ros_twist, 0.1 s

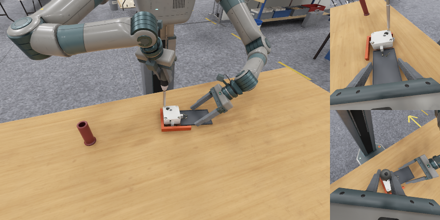R 425 -121 204, -35 35 -87, 71 71 0, 32. L 501 6 18, -18 -68 -71, -97 25 0, 96. Base. Camera 994 -313 589, -69 23 -69, 32 95 0

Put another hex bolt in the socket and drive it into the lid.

right_twist: {linear: {x: 0.000, y: 0.000, z: -0.027}, angular: {x: 0.00, y: 0.00, z: 0.00}}
right_gripper: {position: 0.023}
left_twist: {linear: {x: 0.000, y: 0.000, z: 0.000}, angular: {x: 0.00, y: 0.00, z: 0.00}}
left_gripper: {position: 0.086}
cmd_vel: {linear: {x: 0.000, y: 0.000}, angular: {z: 0.00}}
